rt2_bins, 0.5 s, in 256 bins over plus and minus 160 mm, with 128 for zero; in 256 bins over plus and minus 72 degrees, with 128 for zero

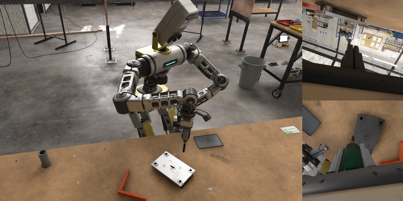R 480 -248 212, 3 1 -100, 53 -85 0, 35. L 392 -153 90, 70 -70 -12, 71 70 -1, 2. Base. Camera 944 -883 925, -62 55 -57, 65 76 2

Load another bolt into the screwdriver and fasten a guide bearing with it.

0 76 186 149 128 128 128 197 128 128 128 128 128 128 255 128 128 128
